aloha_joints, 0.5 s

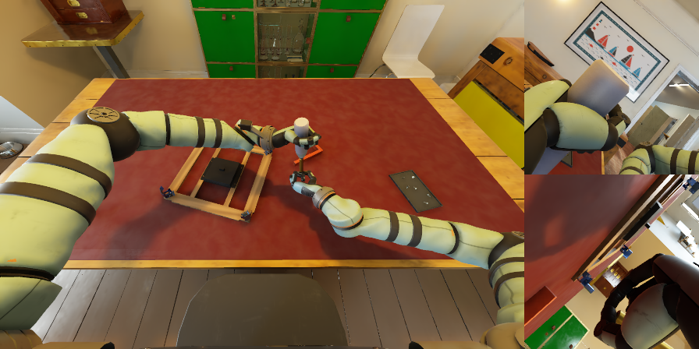R joints 37 59 -64 126 -21 -48 9, 491 -130 70, 98 -10 -15, 8 98 -17, 0, tips 15 34 89, 16 45 91, 6 38 53. L joints 93 30 -99 76 20 68 112, 431 -125 241, -83 -55 11, -56 80 -21, 0, tips 30 -55 85, 17 -30 59, 5 -29 59. Torso joints 193. Base. Head 0 46. Camera 170 -1 539, 55 0 -84, 0 -100 0
[1.623, 0.517, -1.729, 1.328, 0.358, 1.196, 1.947, 0.00, 0.030, -0.055, 0.085, 0.017, -0.030, 0.059, 0.005, -0.029, 0.059, 0.652, 1.024, -1.119, 2.196, -0.368, -0.837, 0.157, 0.00, 0.015, 0.034, 0.089, 0.016, 0.045, 0.091, 0.006, 0.038, 0.053, 0.193, 0.000, 0.000, 0.000, -0.002, 0.802]

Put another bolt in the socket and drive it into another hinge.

[1.626, 0.518, -1.730, 1.330, 0.357, 1.193, 1.947, 0.00, 0.029, -0.060, 0.083, 0.018, -0.038, 0.046, 0.005, -0.039, 0.047, 0.657, 1.028, -1.118, 2.206, -0.355, -0.844, 0.152, 0.00, 0.015, 0.037, 0.088, 0.017, 0.041, 0.088, 0.006, 0.038, 0.053, 0.194, 0.000, 0.000, 0.000, -0.004, 0.802]
